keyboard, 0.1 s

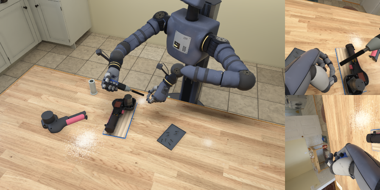R -147 692 750, 27 -26 -92, -54 75 -38, 0, tips 36 65 102, 20 38 69, 5 37 69, -9 33 68, -22 30 67. L 29 843 836, -64 69 33, 14 -32 94, 0, tips 18 -41 106, 20 -50 107, 7 -45 63, -10 -43 56, -22 -42 51. Base. Camera 1016, 0 70 71, 100 0 0

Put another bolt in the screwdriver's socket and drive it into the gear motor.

R> a12 r6
